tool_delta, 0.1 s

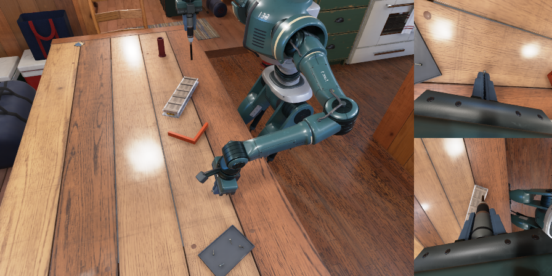R -82 514 1280, 1 100 0, 96 -1 27, 30. L 29 745 529, -21 97 15, -20 -19 96, 2. Base. Camera 822, 0 69 72, 100 0 0

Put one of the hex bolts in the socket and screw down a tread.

R505499499500500500470 L497551509490507510501 B500500500
